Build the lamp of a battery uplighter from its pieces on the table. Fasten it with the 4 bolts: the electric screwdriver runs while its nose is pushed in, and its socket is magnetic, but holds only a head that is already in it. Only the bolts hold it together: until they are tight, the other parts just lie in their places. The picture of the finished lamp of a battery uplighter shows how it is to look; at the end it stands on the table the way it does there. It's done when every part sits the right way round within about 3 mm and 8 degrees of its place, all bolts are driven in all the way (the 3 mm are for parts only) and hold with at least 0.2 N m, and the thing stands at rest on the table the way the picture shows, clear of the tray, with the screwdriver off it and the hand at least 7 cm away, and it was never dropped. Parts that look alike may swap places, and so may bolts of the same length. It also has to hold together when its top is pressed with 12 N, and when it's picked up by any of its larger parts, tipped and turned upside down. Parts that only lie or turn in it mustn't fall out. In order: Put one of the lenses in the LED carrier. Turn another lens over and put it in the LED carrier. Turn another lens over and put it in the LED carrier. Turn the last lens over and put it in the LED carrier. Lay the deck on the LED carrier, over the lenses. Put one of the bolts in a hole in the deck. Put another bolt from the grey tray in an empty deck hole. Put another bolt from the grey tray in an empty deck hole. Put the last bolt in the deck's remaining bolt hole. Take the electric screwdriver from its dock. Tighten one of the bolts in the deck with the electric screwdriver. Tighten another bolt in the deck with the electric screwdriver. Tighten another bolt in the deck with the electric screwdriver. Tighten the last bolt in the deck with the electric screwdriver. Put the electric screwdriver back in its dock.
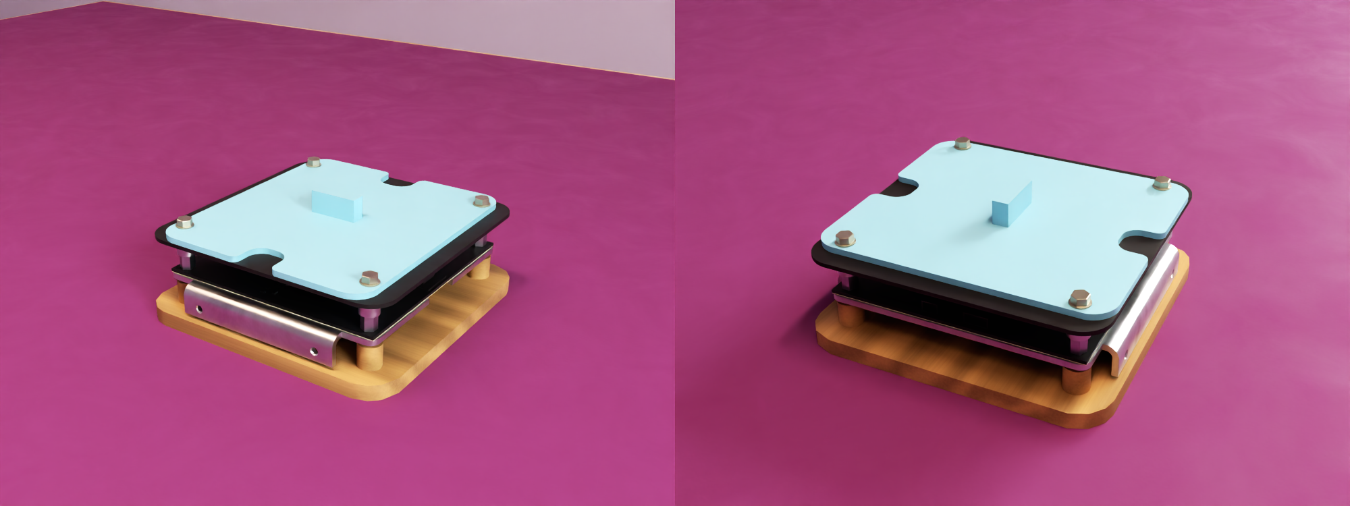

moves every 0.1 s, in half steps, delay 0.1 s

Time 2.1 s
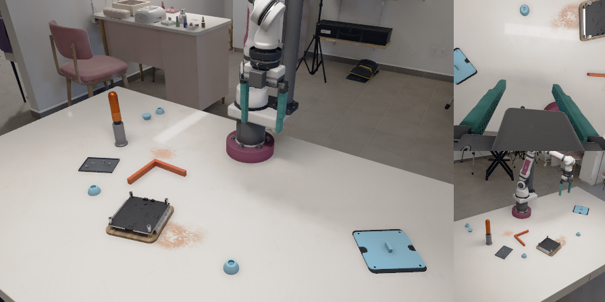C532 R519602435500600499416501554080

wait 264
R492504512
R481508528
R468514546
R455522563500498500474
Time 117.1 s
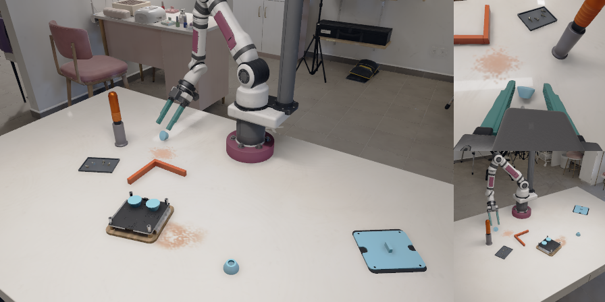C532 R439659542449574456427490568050

R491492516535500494500
R489492516535500492500
R489492516535500492500
R487492519535500492500
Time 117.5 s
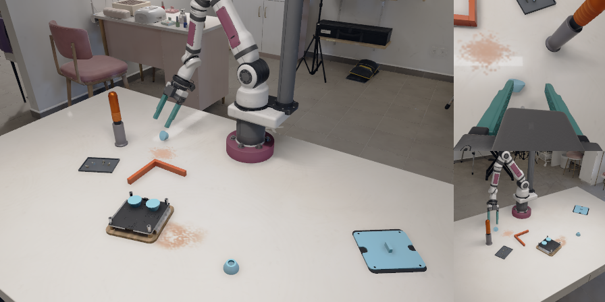C532 R437658545453585477426477563054

R485494519535500490500
R485494521534502488500
R482492522532504488500
R484496515528504487500
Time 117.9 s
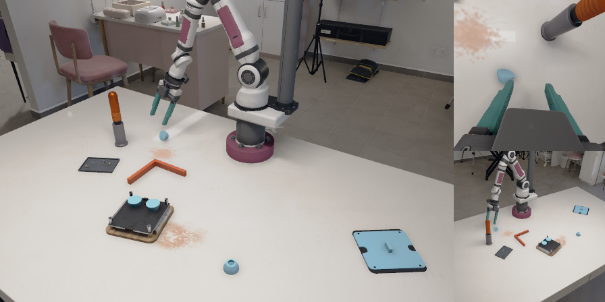C532 R434656550460592501424467556054

R488498510523502484500
R487496504525504481500
R489498498526504477500
R498500490524506475500
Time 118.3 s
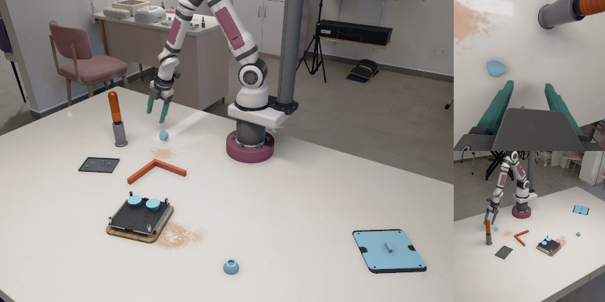C532 R430656552472594520421465551054

R507500484522508474500
R513502481517510472500
R517502481513512471500
R519504480511516472500
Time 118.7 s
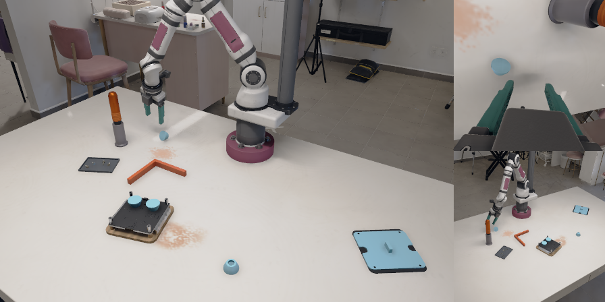C532 R431656549492593537418473550054

R519506480509520472500
R517506483505522473500
R517506483502522475500
R517508481500522476500
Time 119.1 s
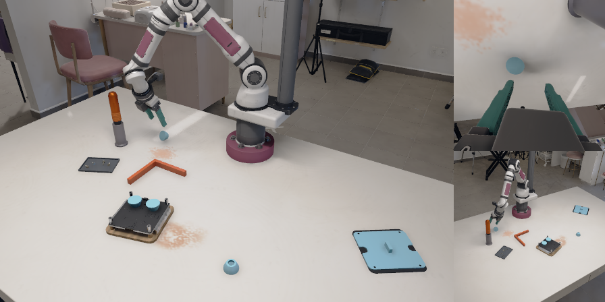C532 R435657545517589543421486560054

R515512483498522478500
R512520488497518482500
R507526493498510488500
R504518497
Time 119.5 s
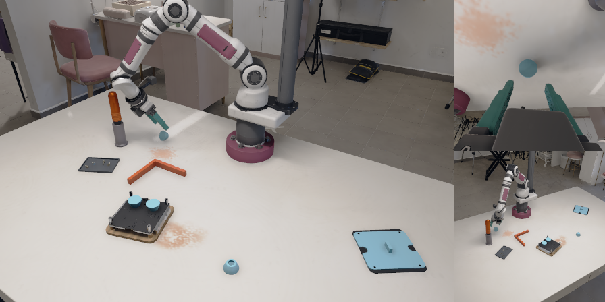C532 R438659541537585538430498572054

R502508500
hold
hold
hold
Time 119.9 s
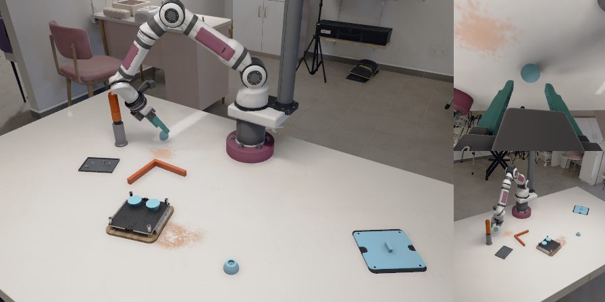C532 R439662541539584537431500573054

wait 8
R498508500
R498518500
R498526500
R498530498
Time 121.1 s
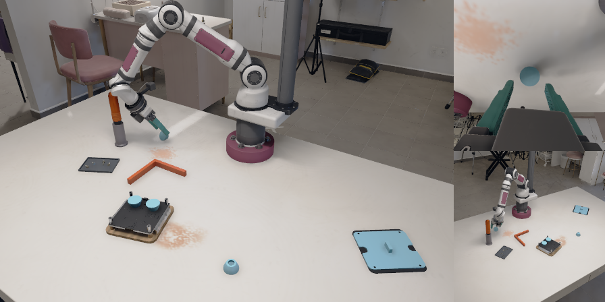C532 R439664541540584537431500573054

R498528498
R500524500
R500516500
R500506500
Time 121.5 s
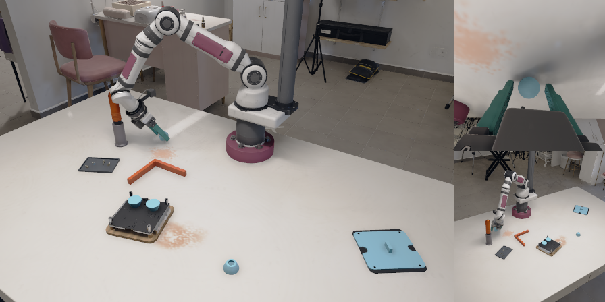C532 R438670541540584537431500573054

hold
R500500500500500500478
hold
hold
hold
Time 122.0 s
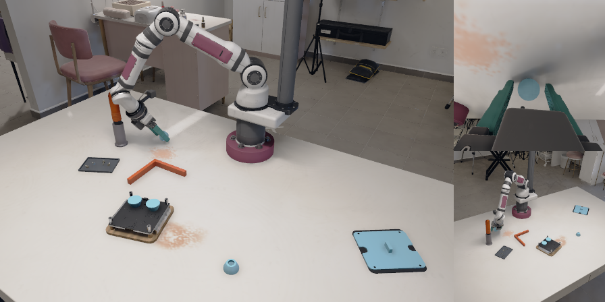C532 R438670541540584537431500573047

hold
hold
hold
R500500500500500500494
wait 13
R500490500
R500474500
R501456496498502500500
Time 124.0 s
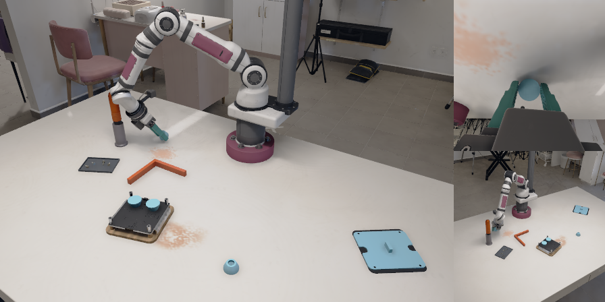C532 R438670541539584537431500573037

R506444489498502500500
R516440475497504505500
R530446452494506511500
R541456434491508516500
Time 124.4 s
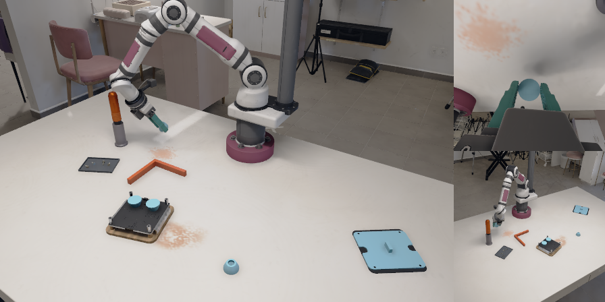C532 R440659538537586535432500574037

R546468418487510521500
R548480408484512523500
R546488404482512524500
R541492403482512524500
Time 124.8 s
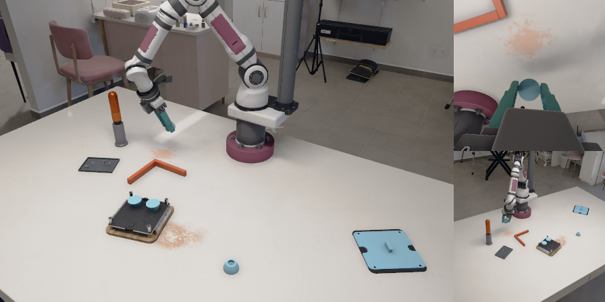C532 R449651521524593526437495578037

R539496399484512523500
R532500397482512524500
R522500394482512526500
R511498392482512526500
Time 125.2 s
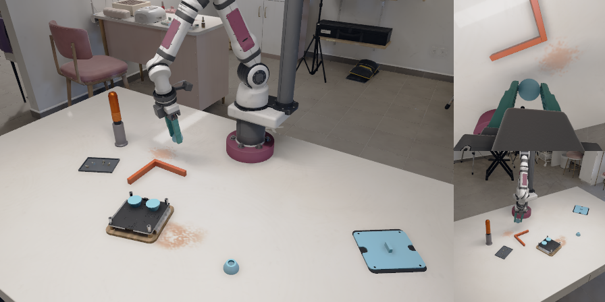C532 R457650500508599514445492583037

R501498392480512524500
R491500392480512524500
R479502394482512526500
R467502394483510528500
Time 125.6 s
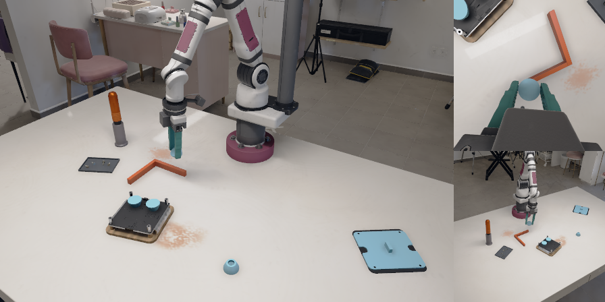C532 R458650477489599503454492589037

R457500398483510528500
R452500401482510526500
R446500404483510528500
R441502407483510528500
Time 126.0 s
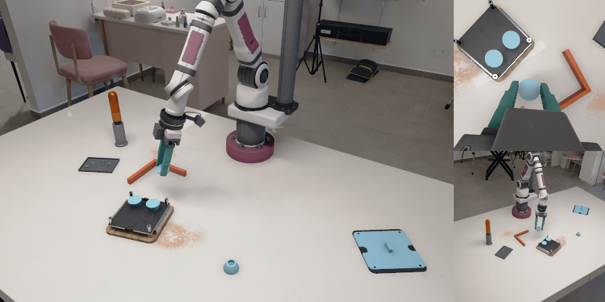C532 R450650455470595495463494593037

R437504408483510528500
R435508412484508525500
R441514421487506521500
R450524436490504514500
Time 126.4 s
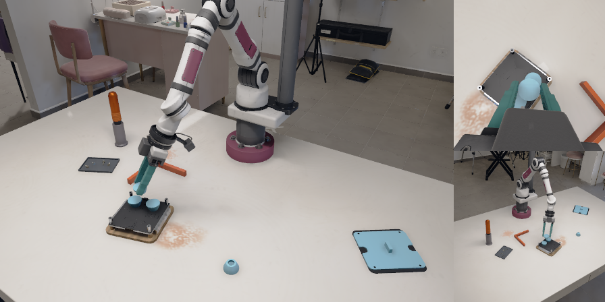C532 R437651436453587488471498596037

R468534457494502509500
R484538479
R494534491
R497526496
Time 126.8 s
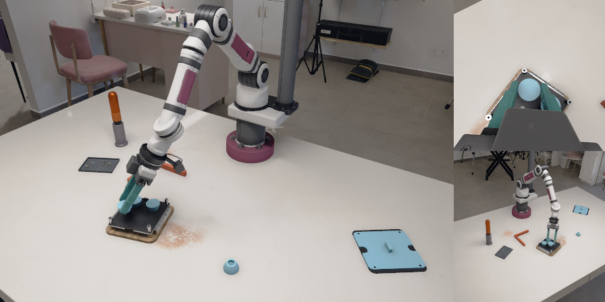C532 R430658426447583485473500596037

hold
R500504500
hold
hold
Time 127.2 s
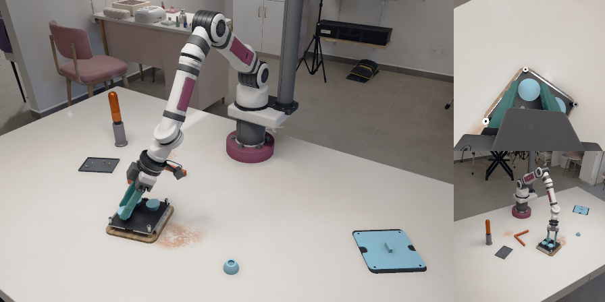C532 R429661426447583485473500596037

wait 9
R500502500
R500506500
R498508500
R498508500
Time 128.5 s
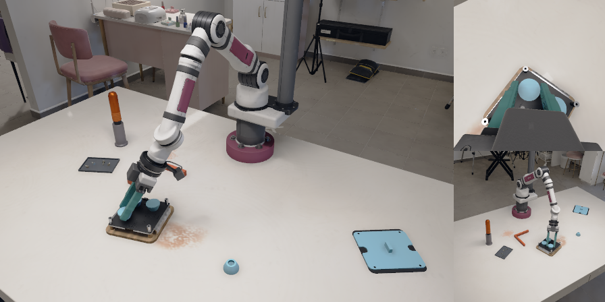C532 R429662426447583485473500596037

R500506500
hold
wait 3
R500500500500500500514
R500500500500500500507
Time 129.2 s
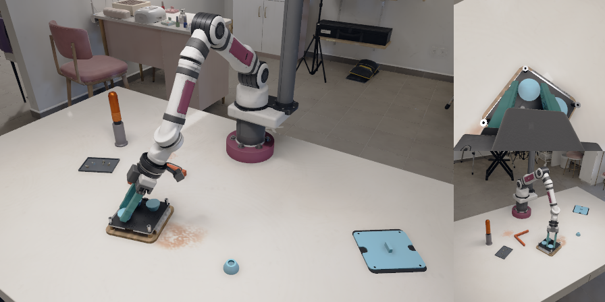C532 R429663426446583485473500596037

hold
hold
hold
hold
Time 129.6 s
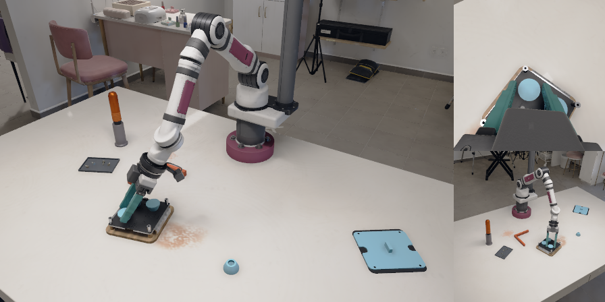C532 R429663426446583485473500596044

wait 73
R500492500
R502476498
R507460495499502494500
R521452490498506486500
R534456484496510478510
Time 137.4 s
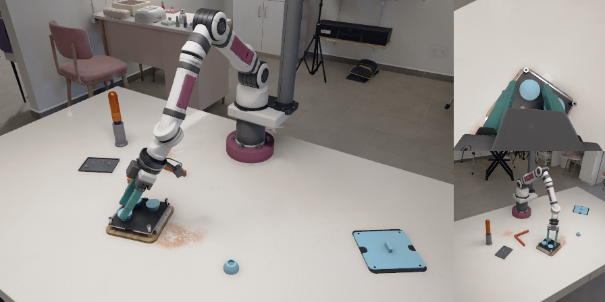C532 R430658425448584485474501596044

R545468478495512472500
R550480475492512467500
R550488475492512465500
R553490476494514465500
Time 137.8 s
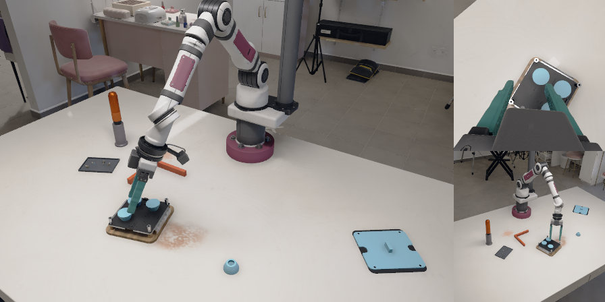C532 R438650421463592485483509598054

R555492476494514465500
R554494474491512463500
R554496472491512463500
R554498472492514465500
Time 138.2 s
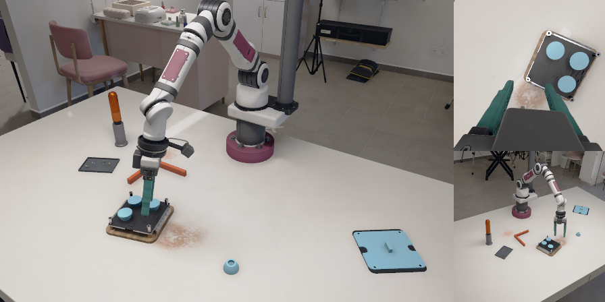C532 R450648416486598483496517599054

R554500472492514465500
R554500472492514465500
R554498474492514465500
R557498476493514463500
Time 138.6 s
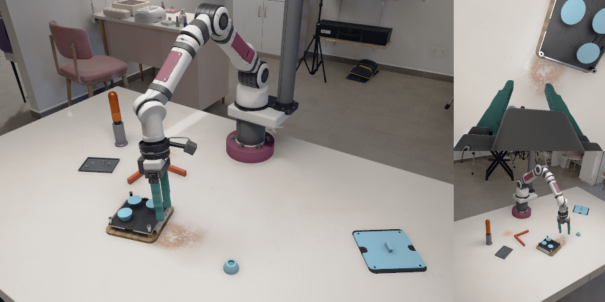C532 R461648410508597478511521597054

R556498474493512463500
R556498472492512465500
R554502474492514465500
R554502474491514463500
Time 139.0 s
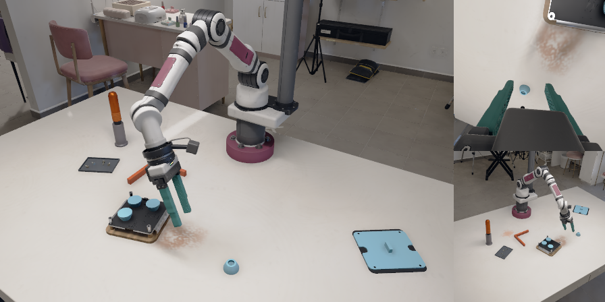C532 R473647404530591471526521594054

R554504472491514463500
R552506472492514465500
R550510473494514465500
R550512473494514465500
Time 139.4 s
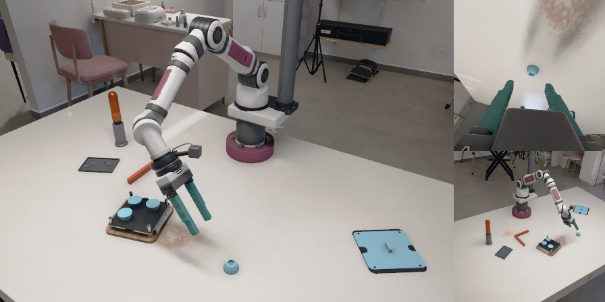C532 R485648399549579462540518590054

R546518475492514465500
R543526478492514465500
R539532479494514465500
R533540482494514467500
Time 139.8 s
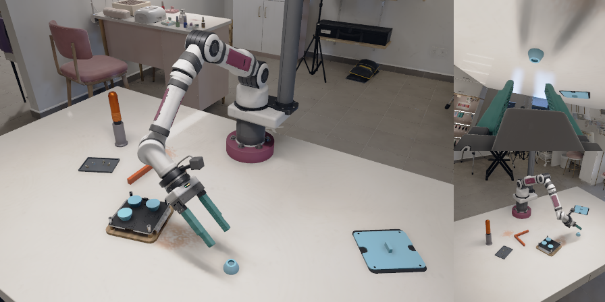C532 R495652393563562453553510584054

R526550485493512471500
R518554489494510479500
R509546494498506488500
R502532500
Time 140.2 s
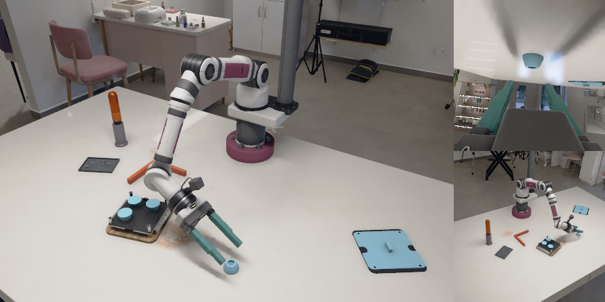C532 R500662389570546445561502579054

R500516502
hold
hold
hold
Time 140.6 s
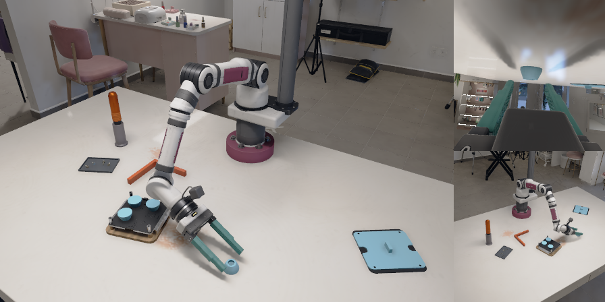C532 R501666389570545445562501579054

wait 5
R500504500
R498514502
R498522502
R498524502
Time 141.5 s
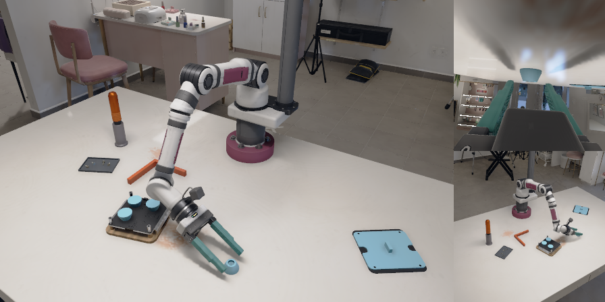C532 R501668390570545445562501579054

R500522502
R500512500
hold
hold
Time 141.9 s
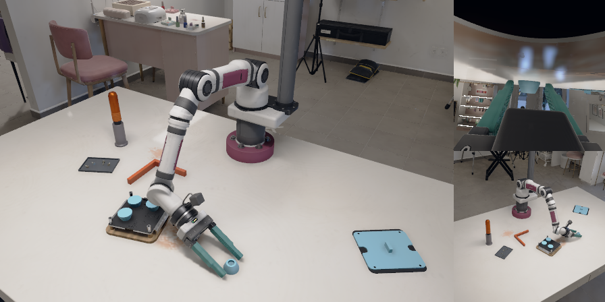C532 R501671390570545445562501579054

R500500500500500500478
hold
hold
hold
hold
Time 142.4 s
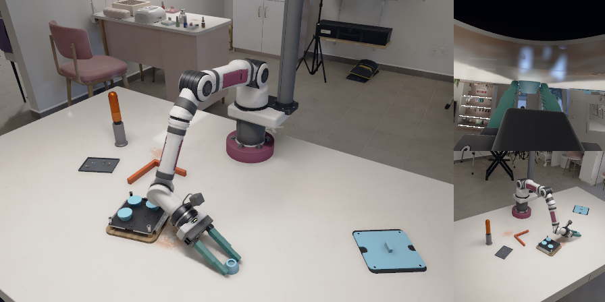C532 R500671390570545445562501579037

hold
R500500500500500500495
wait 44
R500494500
R500478502503500504500
R501468504506500509500
R499472508512498520500
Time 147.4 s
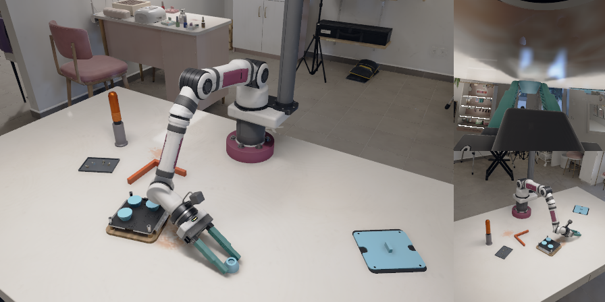C532 R500669390570546445562501579037

R499480514517496527500
R500486520520494531500
R502492522520494531500
R500494522518496531500
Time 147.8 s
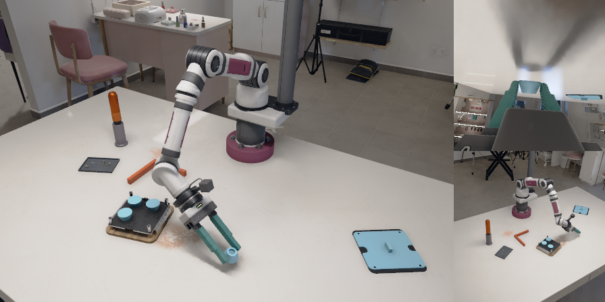C532 R500664394559566453559504580037

R498496525520496533500
R500496524520496533500
R500498524520496531500
R501500526520496531500
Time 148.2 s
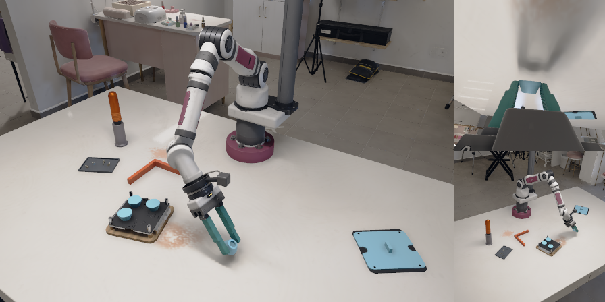C532 R500663398544582463557506582037

R501500526520496531500
R501500526520496533500
R499502527520496533500
R499502527520496531500
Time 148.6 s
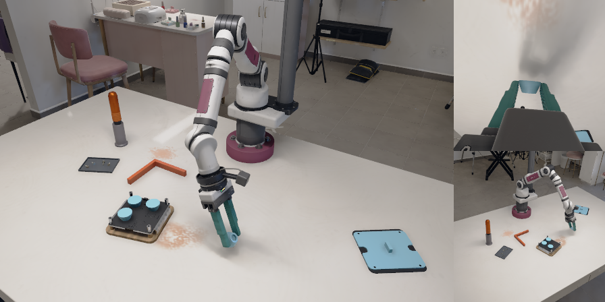C532 R500663404524594476553508585037

R499502527520498531500
R499502527520498533500
R499500527518496533500
R497500527520496531500
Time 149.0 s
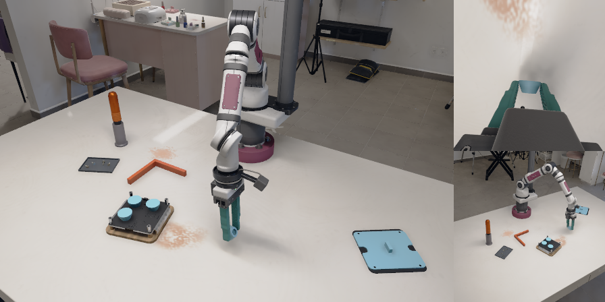C532 R500663409501599490549508587037

R497500527520496531500
R497500527520498533500
R499500527520498533500
R499500527520496531500
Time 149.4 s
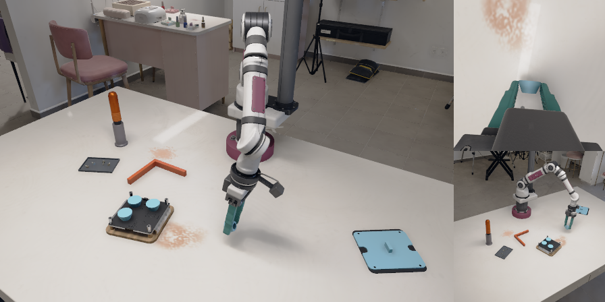C532 R499663415478597503545507589037

R497502527518496531500
R497504527518498531500
R499504527520498531500
R500504524520496533500
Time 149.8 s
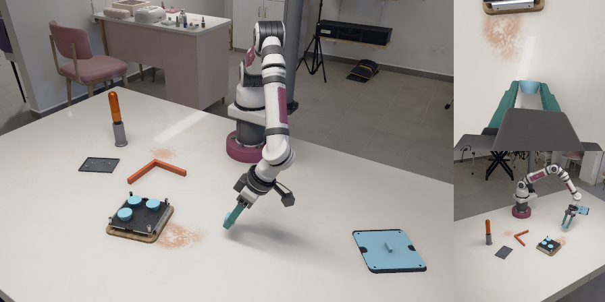C532 R499664421455588515541505591037

R500506522518496533500
R500510522518496531500
R500516520517498527500
R499524514511498518500
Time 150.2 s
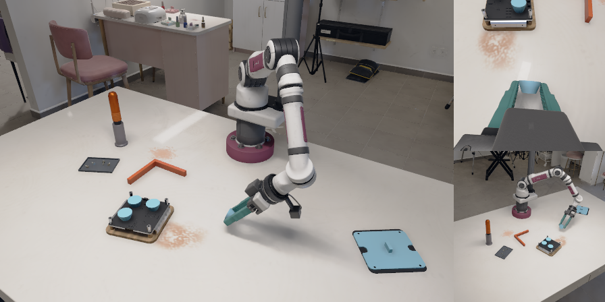C532 R499665426435572525538502593037

R499524508
R500514502500500502500
R500504500500500500500
hold
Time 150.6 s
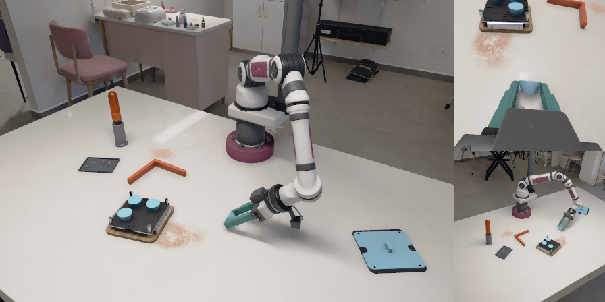C532 R499669428429565528537500593037

hold
hold
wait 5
R500502500
R500506498
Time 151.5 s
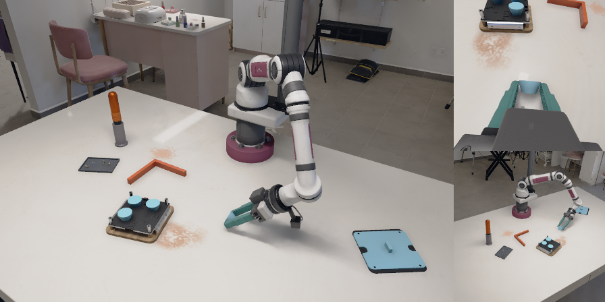C532 R499669428429565528537500593037

R500506498
R498504500
hold
hold
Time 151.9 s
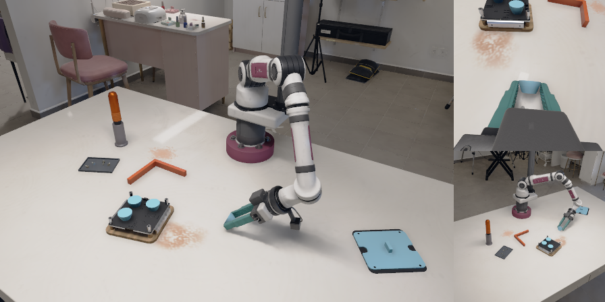C532 R499670427429565528537500593037

hold
hold
R500500500500500500514
R500500500500500500511
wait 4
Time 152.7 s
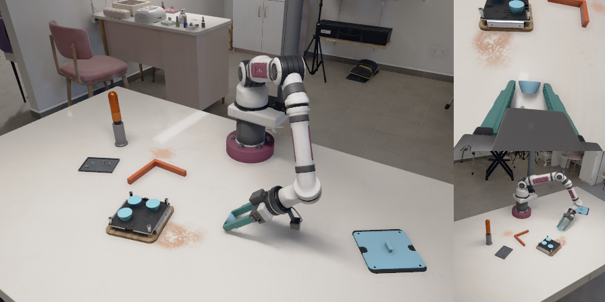C532 R499670427429565528537500593048

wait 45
R500500500500500500506
R502496500497500492500
R502492500493500481500
R504490499489500472500
R504492497486500468500
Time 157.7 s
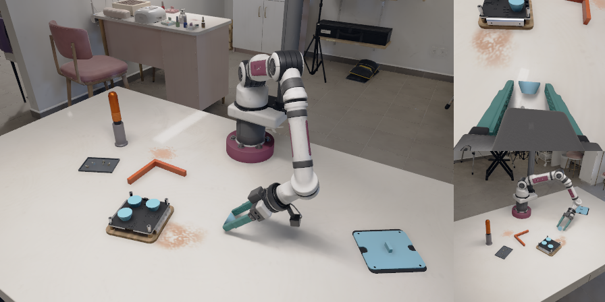C532 R499669427434570526537500593054

R504496497486502466500
R502496500487502464500
R502496500485500464500
R502498500485500464500
